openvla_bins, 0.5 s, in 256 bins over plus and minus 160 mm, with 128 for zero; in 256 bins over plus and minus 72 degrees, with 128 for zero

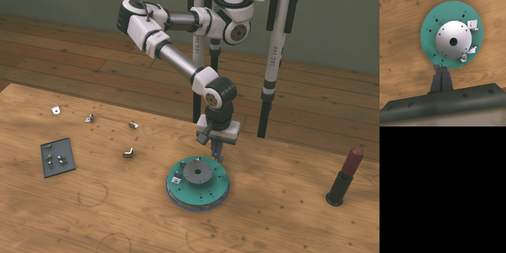R 79 77 1024, 1 71 70, -95 -22 24, 2. Base. Camera 869, -1 -71 -70

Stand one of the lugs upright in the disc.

120 124 129 128 133 134 0 128 128 128
